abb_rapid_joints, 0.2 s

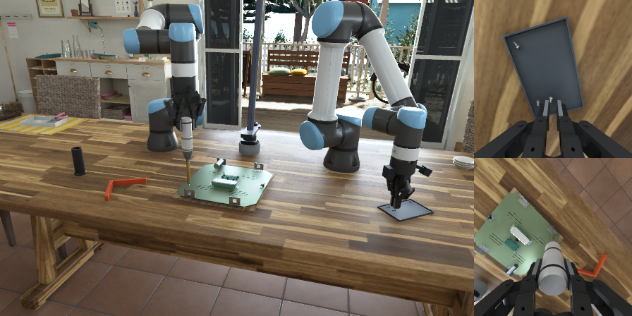R joints 22 9 91 100 90 -21, 521 -90 1033, 0 0 -100, 68 -73 0, 35. L joints -44 3 137 141 90 -112, 422 584 805, 0 1 -100, 93 38 1, 10. Camera 1522 347 1338, -90 -24 -37, -26 96 1
T_ROB_R: MoveAbsJ [21.9,8.9,91.4,100.2,89.9,-21.0], vmax, fine, tool0;
T_ROB_R: g_MoveTo 34.9;
T_ROB_L: MoveAbsJ [-44.0,3.1,137.3,140.6,90.0,-111.8], vmax, fine, tool0;
T_ROB_L: g_MoveTo 10.1;

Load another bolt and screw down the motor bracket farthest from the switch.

T_ROB_R: MoveAbsJ [21.8,8.7,91.4,100.3,89.8,-21.1], vmax, fine, tool0;
T_ROB_R: g_MoveTo 22.9;
T_ROB_L: MoveAbsJ [-43.1,2.2,137.1,139.5,90.1,-111.1], vmax, fine, tool0;
T_ROB_L: g_MoveTo 15.0;
